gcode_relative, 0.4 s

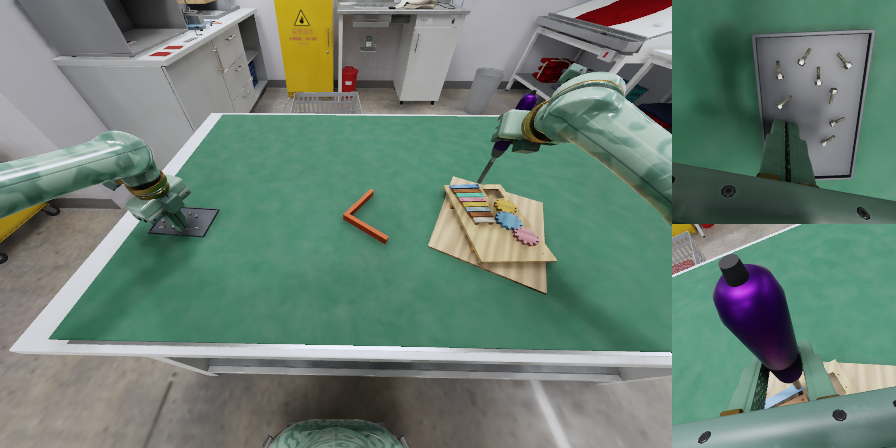R 714 -403 182, 75 -20 -63, -25 -97 1, 31. L 582 396 15, 2 3 -100, 94 -34 0, 2. Base. Head 0 50. Camera 214 0 456, 65 0 -76, 0 -100 0

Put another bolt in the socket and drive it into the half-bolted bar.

T1 G91 G1 X-1.9 Y0.1 Z-4.0 A0.0 B0.0 C0.0 S0.4
T2 G91 G1 X1.3 Y-8.4 Z36.3 A-0.3 B0.0 C0.0 S0.0
